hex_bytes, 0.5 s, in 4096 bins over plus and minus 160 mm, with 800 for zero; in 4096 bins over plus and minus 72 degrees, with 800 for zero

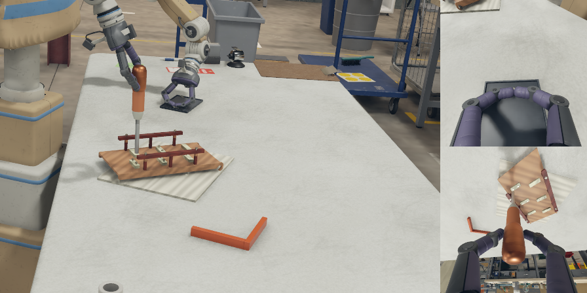R -149 493 1653, 44 90 -5, 14 -2 99, 29, tips 0 -23 145, 0 22 145. L -78 734 2212, -24 67 -70, -95 0 32, 0, tips 0 8 129, 0 -6 129. Base. Camera 739, 3 36 93, 100 -9 0

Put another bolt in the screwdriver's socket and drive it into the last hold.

800800800800800800E3980080080080080080071F7F471A8008047FFFFF800800800800800800800800800
